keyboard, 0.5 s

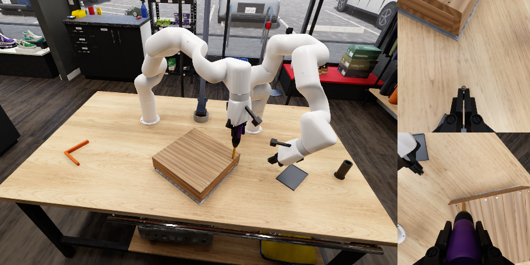R 181 544 695, 9 99 -11, -79 1 -61, 36. L 374 712 690, -50 81 30, 29 -17 94, 2. Camera 807, 2 63 78, 100 -3 0

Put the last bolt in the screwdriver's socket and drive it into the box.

R> f1 x36 L> a75 r38 w14 i9 q23 j30 x2
